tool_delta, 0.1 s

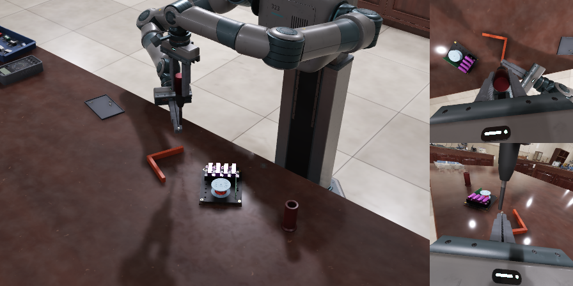R -99 1124 1594, 17 37 -91, -98 0 -19, 2. L -88 963 1584, 0 100 1, -72 0 70, 37. Base. Camera 1217, 1 60 80, 100 -2 0

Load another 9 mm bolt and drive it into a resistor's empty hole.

R503496498502500499498 L500500499500500500490 B500500500
